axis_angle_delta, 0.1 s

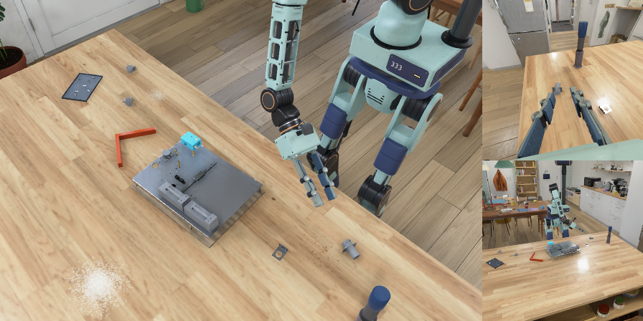R 528 154 886, 22 82 -53, 97 -13 20, 38. Base. Camera 1126 473 1765, -45 -47 -75, -72 70 0

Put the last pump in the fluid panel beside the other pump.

position: -1.0 2.5 -3.5; rotation: 0.48 0.65 -0.59 9.4; gripper: 3.8
base: 0.0 0.0 0.0
